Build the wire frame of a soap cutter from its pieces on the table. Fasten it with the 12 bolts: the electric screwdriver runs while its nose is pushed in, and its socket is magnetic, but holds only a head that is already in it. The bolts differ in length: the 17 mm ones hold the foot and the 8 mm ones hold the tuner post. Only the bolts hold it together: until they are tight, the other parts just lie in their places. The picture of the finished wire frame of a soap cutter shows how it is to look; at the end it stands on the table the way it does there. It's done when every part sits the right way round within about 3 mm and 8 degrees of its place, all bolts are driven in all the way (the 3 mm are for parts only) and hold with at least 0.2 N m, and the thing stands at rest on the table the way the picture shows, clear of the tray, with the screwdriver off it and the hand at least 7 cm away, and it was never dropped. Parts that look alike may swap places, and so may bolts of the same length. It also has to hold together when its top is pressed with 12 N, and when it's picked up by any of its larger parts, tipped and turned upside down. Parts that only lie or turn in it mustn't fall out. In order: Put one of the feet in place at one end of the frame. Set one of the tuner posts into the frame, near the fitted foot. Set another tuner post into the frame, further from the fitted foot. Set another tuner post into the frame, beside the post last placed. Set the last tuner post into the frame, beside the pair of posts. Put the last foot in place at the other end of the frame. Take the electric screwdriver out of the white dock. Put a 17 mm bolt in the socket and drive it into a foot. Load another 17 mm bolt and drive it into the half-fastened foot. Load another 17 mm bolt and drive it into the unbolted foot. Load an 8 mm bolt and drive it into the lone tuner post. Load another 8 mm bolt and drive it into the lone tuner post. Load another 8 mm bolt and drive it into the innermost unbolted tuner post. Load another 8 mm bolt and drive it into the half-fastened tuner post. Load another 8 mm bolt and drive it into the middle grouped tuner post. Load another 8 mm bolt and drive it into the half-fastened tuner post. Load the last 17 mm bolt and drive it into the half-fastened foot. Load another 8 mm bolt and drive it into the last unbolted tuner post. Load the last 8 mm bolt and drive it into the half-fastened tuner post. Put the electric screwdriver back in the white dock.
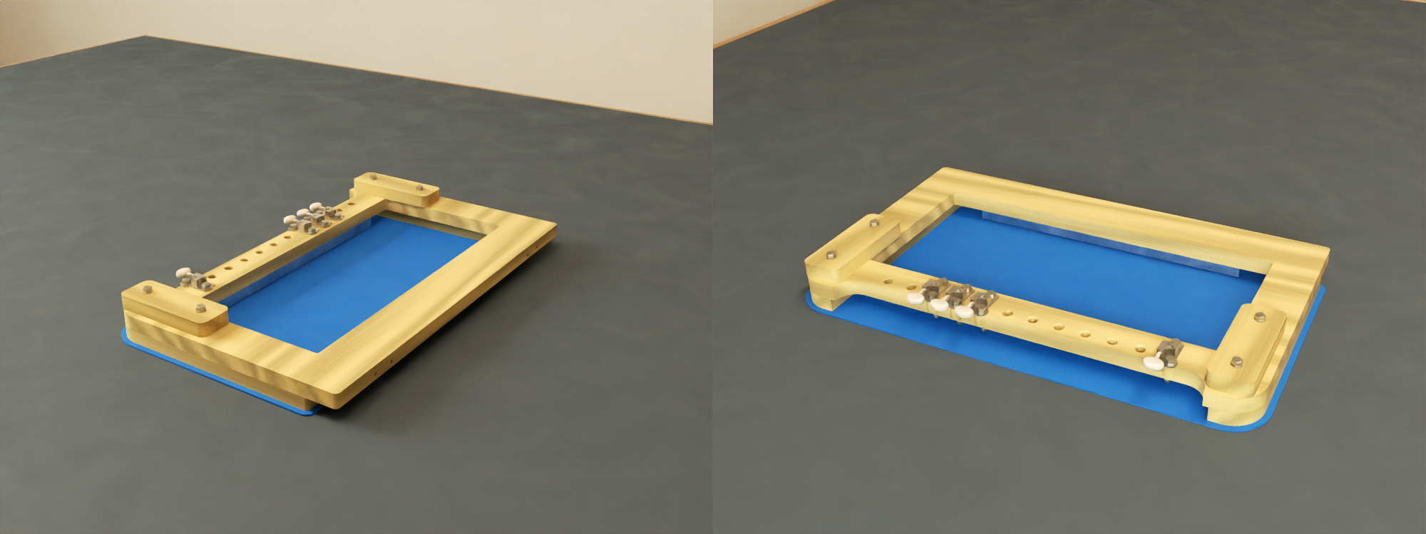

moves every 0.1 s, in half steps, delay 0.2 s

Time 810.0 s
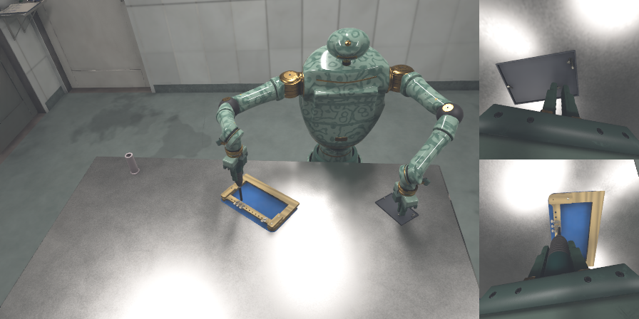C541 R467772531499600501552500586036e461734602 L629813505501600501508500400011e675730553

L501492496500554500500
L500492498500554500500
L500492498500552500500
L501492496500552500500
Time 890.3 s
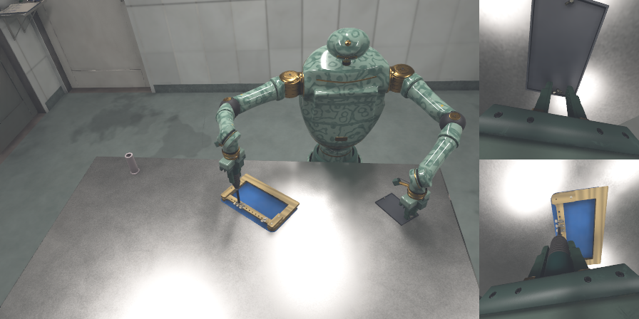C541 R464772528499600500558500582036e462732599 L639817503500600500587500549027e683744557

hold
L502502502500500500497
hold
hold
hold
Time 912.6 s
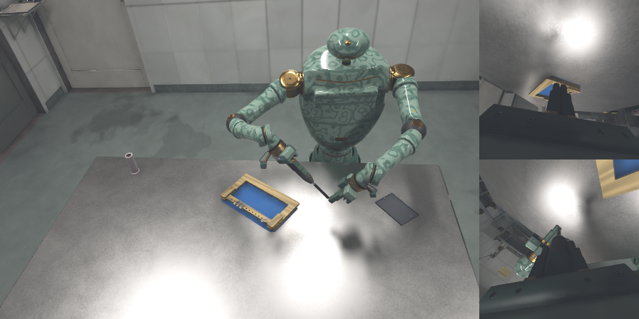C541 R533764520564571471461563567036e467752596 L558792509438577516466492406002e644745551

R502498502474474510500
R502500500474472510500
R502498500474472510500
R502498500474474510500
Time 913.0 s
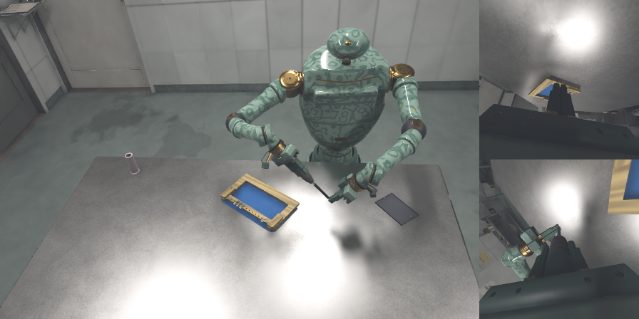C541 R533764520564571471444570545036e466751597 L558792509438577516466492406002e644745551

R502498500476476510500
R502498500485486506500
hold
hold
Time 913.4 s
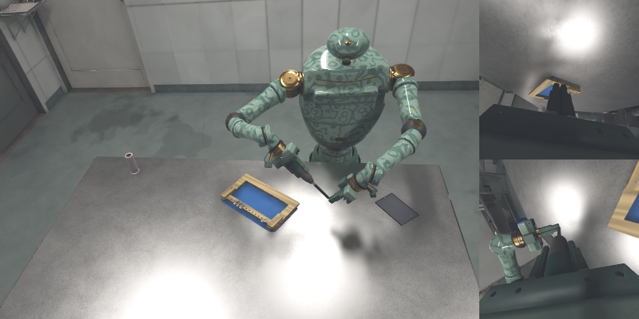C541 R533764520565571471432571521036e466751597 L558792509438577516466492406002e644745551

hold
hold
hold
Re498494502
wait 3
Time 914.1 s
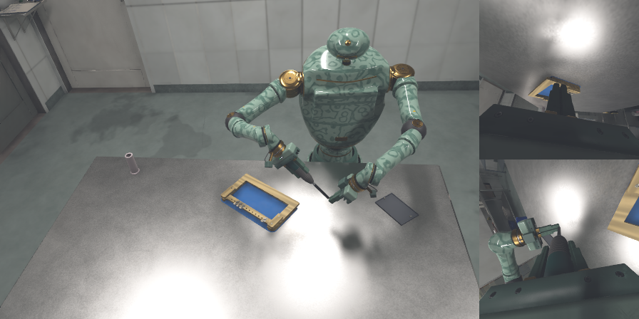C541 R533764520565570471432571520036e466750597 L558792509438577516466492406002e644745551

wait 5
L498498502500500500515
L498498502500500500513
hold
R500494502 L504498503
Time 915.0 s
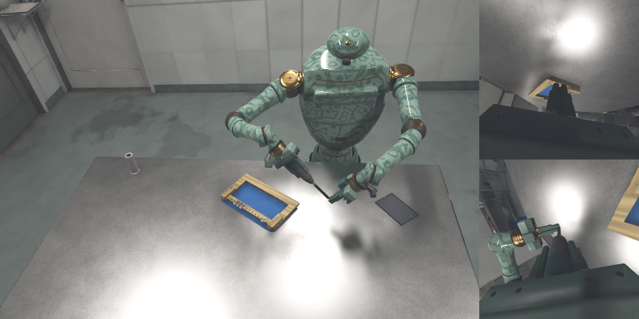C541 R533764520564570470432571520036e466750597 L558792509438577516466493406016e644745551

R498492502 L504496501
R495490505 L506494501
R491486507 L510492500498502500503
R482484509500500502500 L522494502496504497500
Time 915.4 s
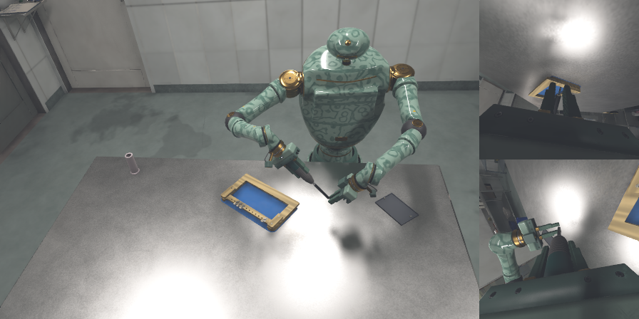C541 R533764520565570470432571520036e466750597 L558792509438577516466492406015e644745551

R472484511501500504500 L534498506493506493500
R455486515505500509500 L549506512488510488500
R434490521506500513500 L560512518484516485500
R416494526509500518500 L571518522483520481500
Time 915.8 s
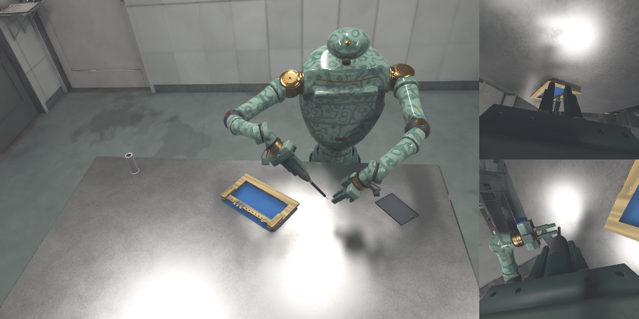C541 R530761521564571470431570520036e464748599 L563791509441579515464491407018e648744551

R401498532510500524500 L581522526482522477500
R393500532511500528500 L587524527482524477500
R389502534513500529500 L587526527484526475500
R387502533513500529500 L585526527484526475500
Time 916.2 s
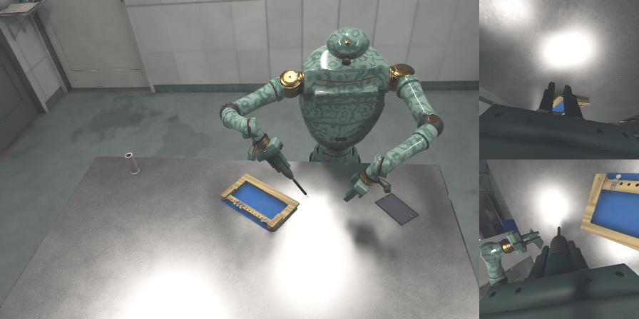C541 R512761526553581475422558524036e460741605 L577795513454588511450485415018e661740551

R387500533513500529500 L582528528484526475500
R389498534513502529500 L584526529486528473500
R389498532513502529500 L587526527488528474500
R387502531513500529500 L583524524490526474500
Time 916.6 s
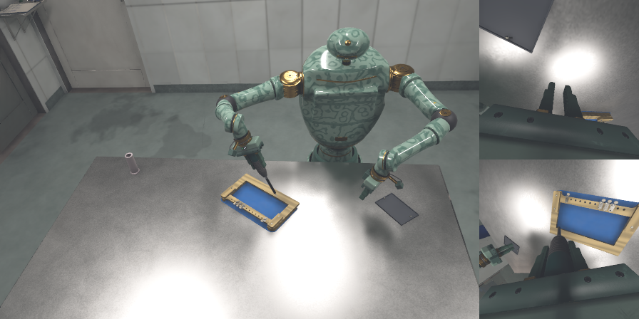C541 R488762533534592484412538528036e457735610 L595801519472596507433485428018e672736553

R389504534513500529500 L579522524492524474500
R540496491495500491500 L473490493503492509500
hold
hold
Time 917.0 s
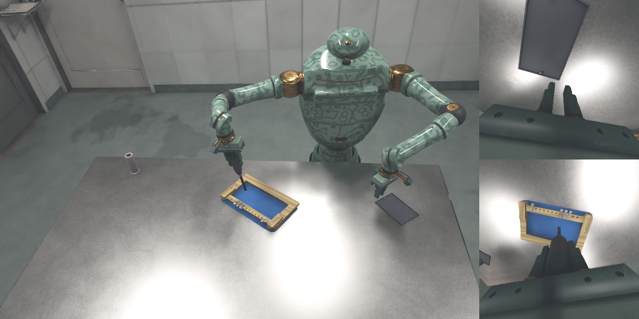C541 R464763540514599493406516531036e456730613 L613807525491600503418494443018e680732555

hold
hold
R500494502
hold
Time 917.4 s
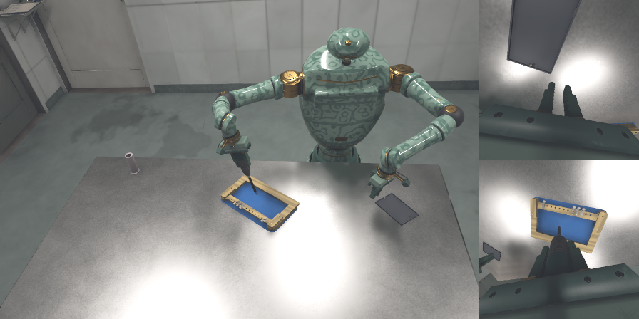C541 R475762536523597489408526530036e457732612 L606804522483598504423489437018e677733554

R495496503 L506500503500500498500
R485498508501500504500 L511502506499502496500
R465498512503502509500 L523504508497508493500
R446498517506502513500 L538508513496512489500
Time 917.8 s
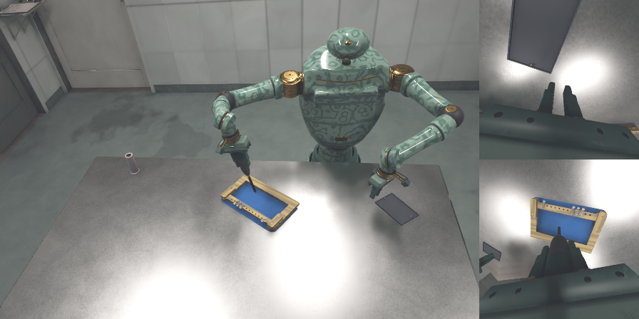C541 R474762537523597489408526530036e456732612 L606804522483598504423490437018e677733554

R429500522507500517500 L548512516494514485500
R416502528508500522500 L552512517495516483500
R420504527508500522500 L544512514495516483500
R435506521507500517500 L535508510496512487500
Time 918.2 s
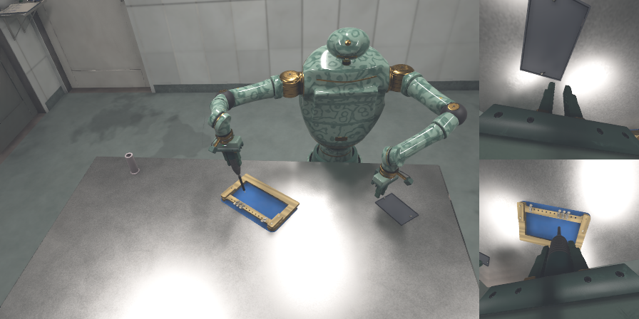C541 R463763540514599492406516532036e456730614 L613806525491600502418494443018e680731555

R455510515506500513500 L521504506499506492500
R474512510 L510502504
R489512504501500504500 L504502503
R498512502 L502500502
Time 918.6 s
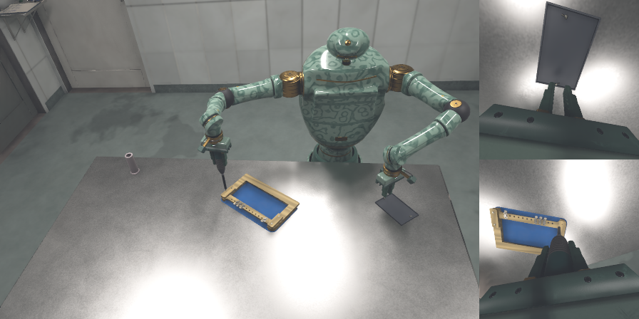C541 R449765544501600498405502532036e455729615 L621808527501600500413500451018e682729556

R502508500
R502502502
hold
hold
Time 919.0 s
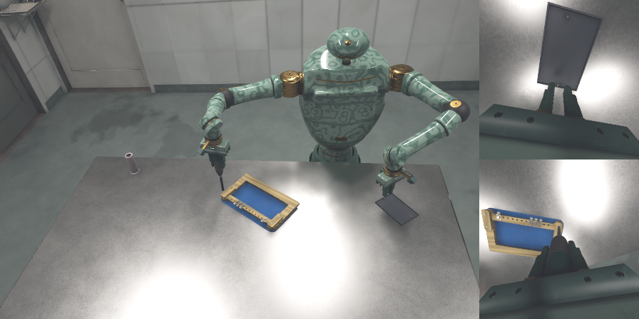C541 R447768544499600499405500532036e455730616 L621809527501600500413501451018e682729556

hold
hold
hold
hold
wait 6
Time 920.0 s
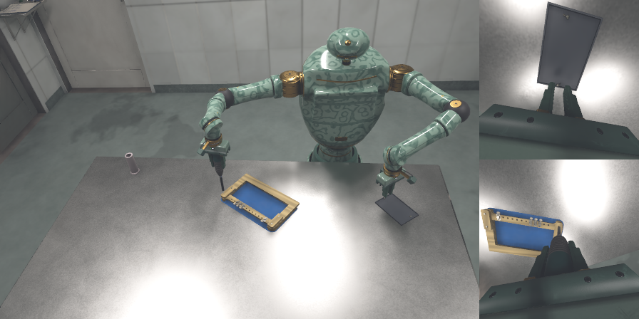C541 R447768545499600498405500532036e455730616 L621809527501600500413501451018e682729556

hold
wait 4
R502498500
R504498501
R504502501
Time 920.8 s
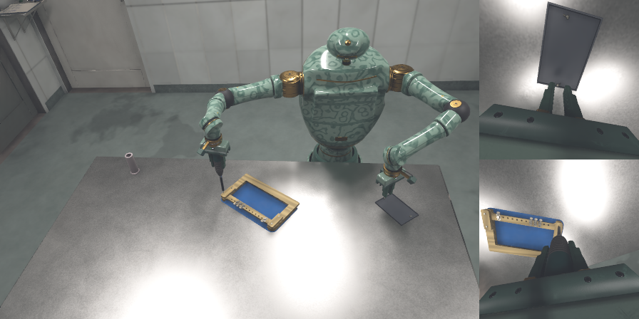C541 R447768545499600498405500532036e455730616 L621809527501600500413501451018e682729556

R504506501
R502508500
hold
hold
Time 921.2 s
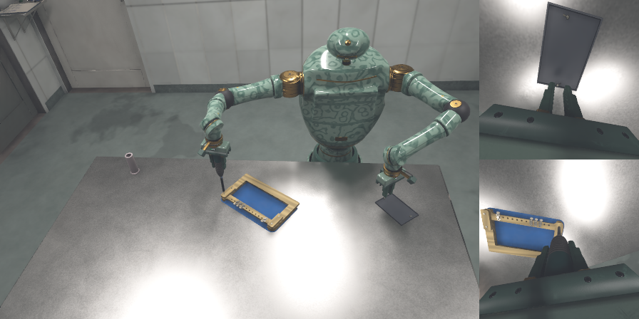C541 R448769544499600498405500532036e455731616 L621809527501600500413501451018e682729556

R502498500
hold
R502498500
R502498502
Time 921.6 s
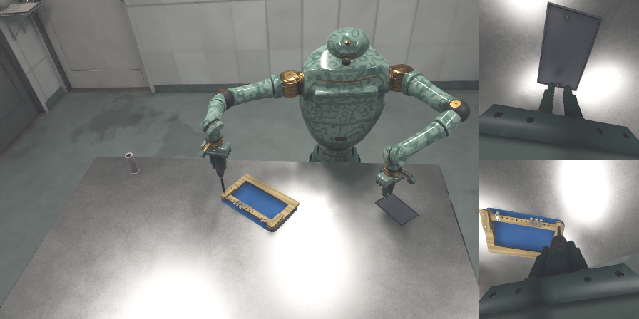C541 R448770544499600498405500532036e455731616 L621809527501600500413501451018e682729556

R501498504
hold
R499498504
R498498502
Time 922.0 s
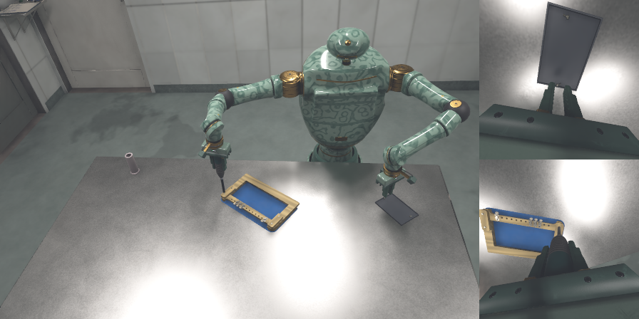C541 R448771544499600498405500532036e455731616 L621809527501600500413501451018e682729556

R498498498
R503498496
R504498499
R506498501
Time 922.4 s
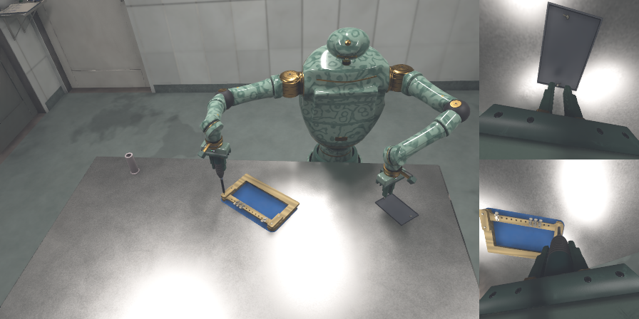C541 R448771544500600499405500532036e455731616 L621809527501600500413501451018e682729556

R505498505
R503498507
R497498508
R495498503
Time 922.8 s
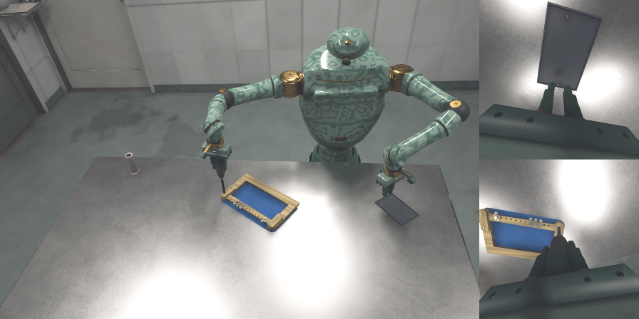C541 R449772544499600499405499532036e455731616 L621809527501600500413501451018e682729556

R496498499
R498498498
R502498500
R504498501
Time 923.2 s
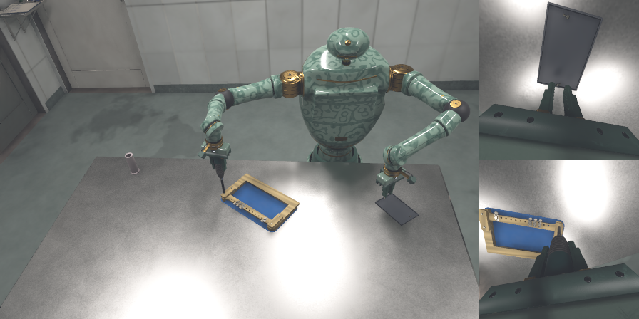C541 R448772544500600498405500532036e455731617 L621809527501600500413501451018e682729556

hold
hold
hold
hold
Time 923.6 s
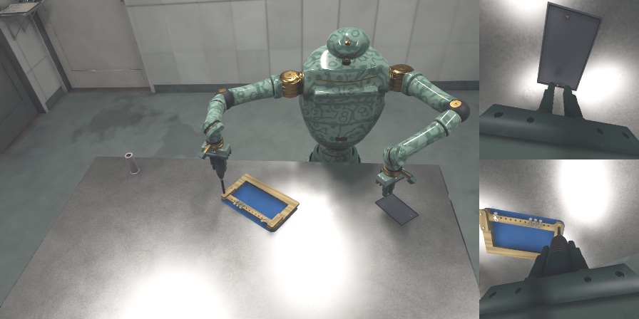C541 R448772544499600499405500532036e455731616 L621809527501600500413501451018e682729556

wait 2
Re500510498
hold
R502500502
hold
R502498502
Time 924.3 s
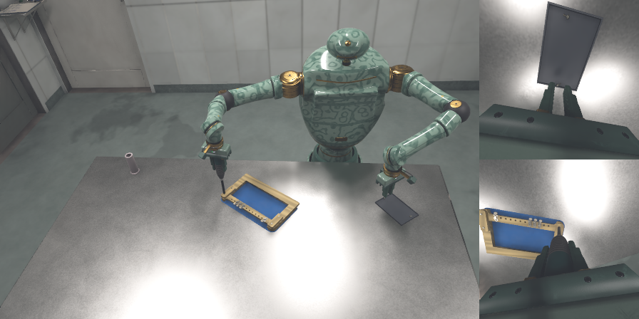C541 R448772544499600499405500532036e455733616 L621809527501600500413501451018e682730556

R502498500
R502500500
R504500501
R504500503
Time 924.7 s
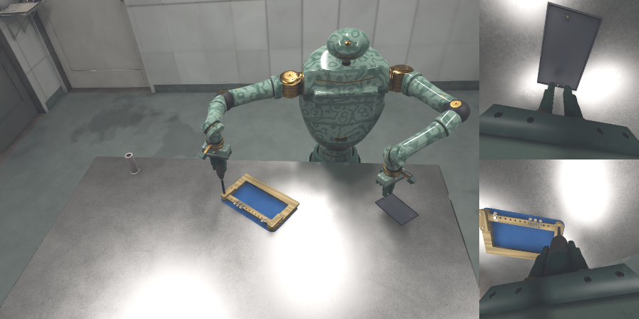C541 R448773544499600499405500532036e455733616 L621809527501600500413501451018e682730556

R501500506
R497498506
R496498501
R498498500502500498500
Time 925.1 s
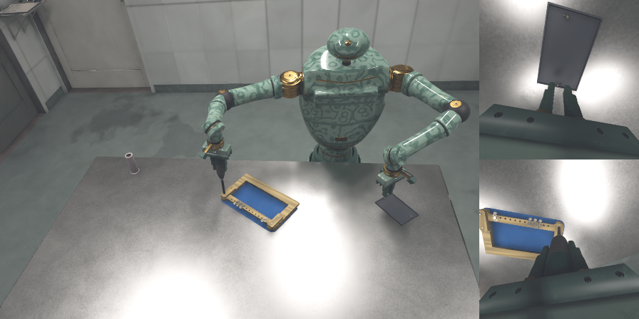C541 R448773545499600498405499532036e455733617 L621809527501600500413501451018e682730556

R500498498
R502498498
R504498499
R506498501
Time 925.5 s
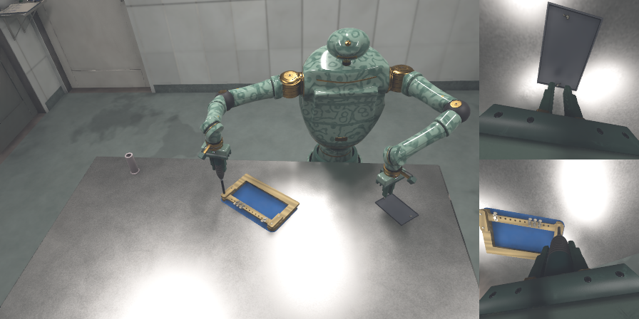C541 R448773544500600499405500532036e455733616 L621809527501600500413501451018e682730556

R503498505
hold
R500498502
hold
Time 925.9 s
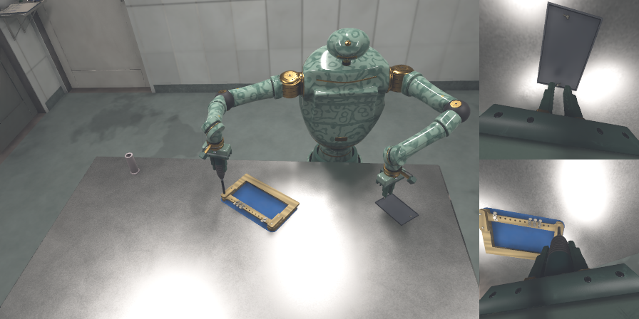C541 R448773544499600498405499532036e455733616 L621809527501600500413501451018e682730556

hold
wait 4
R502500502
R502504502
R500508502
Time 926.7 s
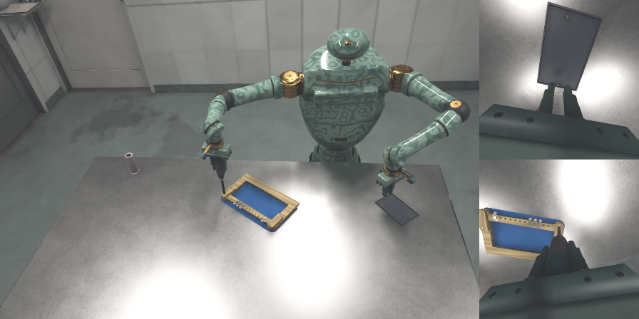C541 R448773544499600499405500532036e455733616 L621809527501600500413501451018e682730556

R500508500
hold
R502508500
R502508502
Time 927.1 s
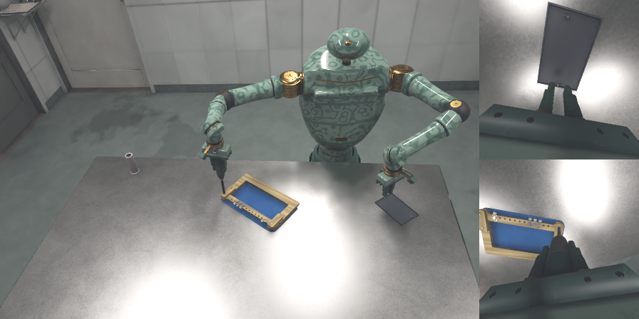C541 R448773544499600498405500532036e455733617 L621809527501600500413501451018e682730556

R500508502
hold
R502508500
R502510500
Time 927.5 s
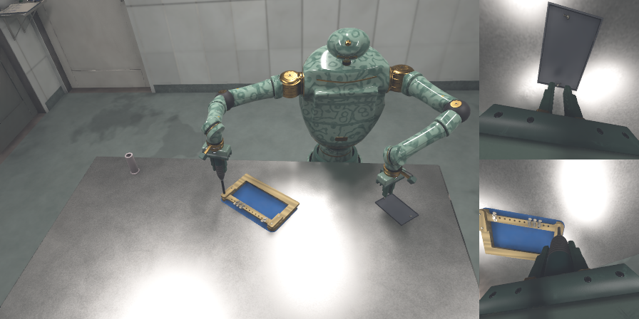C541 R448774544499600498405500532036e455733617 L621809527501600500413501451018e682730556

hold
R500510502
hold
R500510500
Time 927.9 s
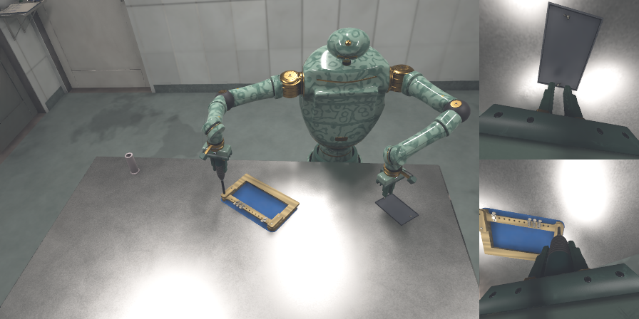C541 R448774544498600498405499532036e455733617 L621809527501600500413501451018e682730556

R500510500
hold
hold
R500510500
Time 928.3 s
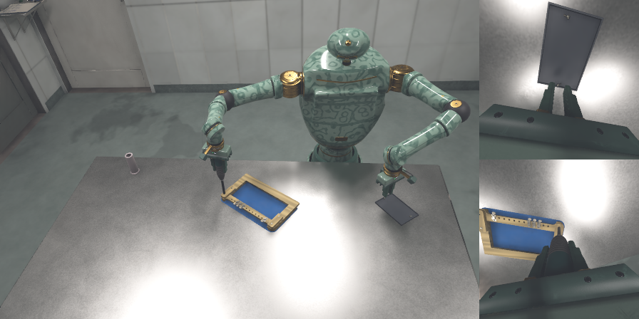C541 R448774544499600498405499532036e455733617 L621809527501600500413501451018e682730556

hold
R500510502
R500512502
hold
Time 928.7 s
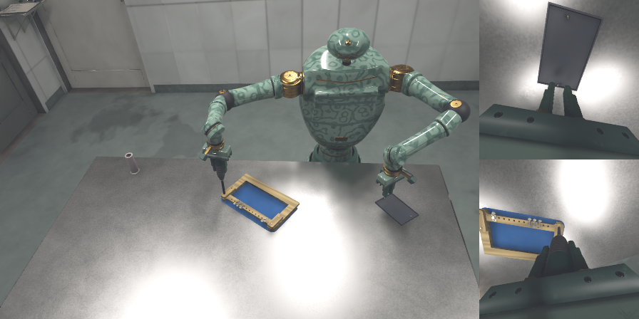C541 R448774544499600499405499532036e455733616 L621809527501600500413501451018e682730556

R500510500
hold
R500510500
hold
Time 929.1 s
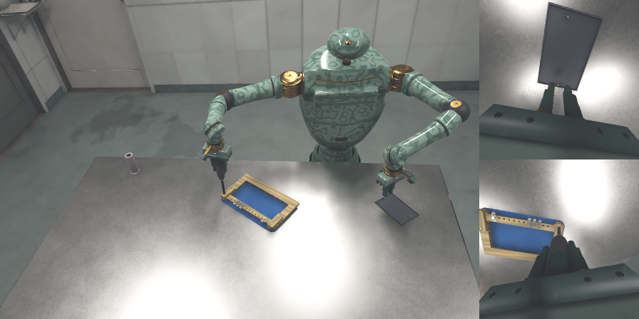C541 R448775544499600498405499532036e455734617 L621809527501600500413501451018e682730556

R500510500
hold
R500512500
hold
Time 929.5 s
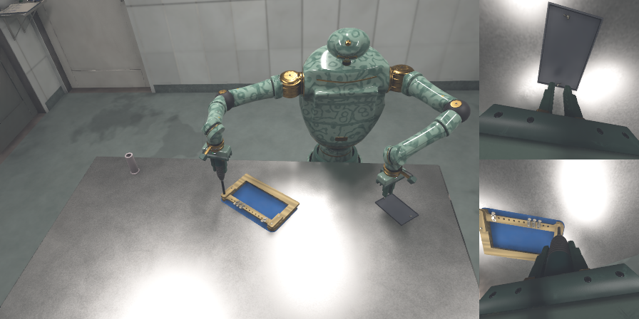C541 R448775544499600498405499532036e455734617 L621809527501600500413501451018e682730556

R500510502
hold
R500510500
hold
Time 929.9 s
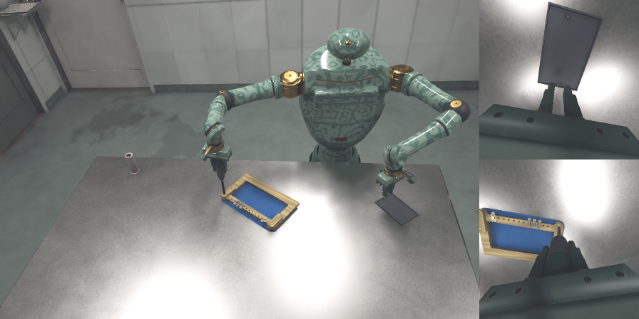C541 R448775544499600498405499532036e455734617 L621809527501600500413501451018e682730556

R500510500
hold
R500512500
hold
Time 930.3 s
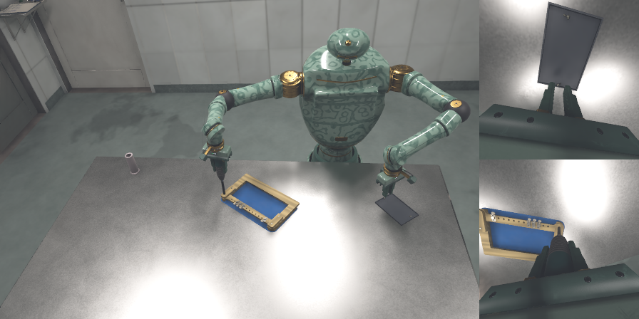C541 R448775544499600498405499532036e455734617 L621809527501600500413501451018e682730556

hold
R500510500
hold
hold
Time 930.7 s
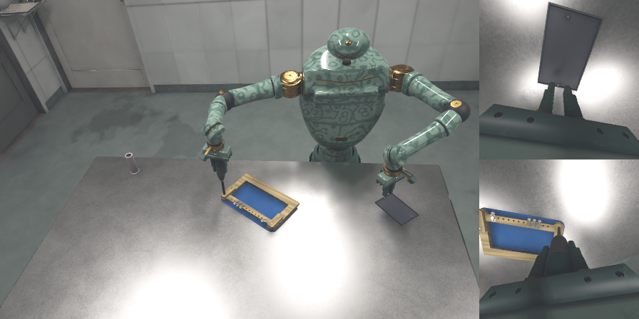C541 R448775544499600499405499532036e455734617 L621809527501600500413501451018e682730556

R500510502
hold
R500510500
R500512500
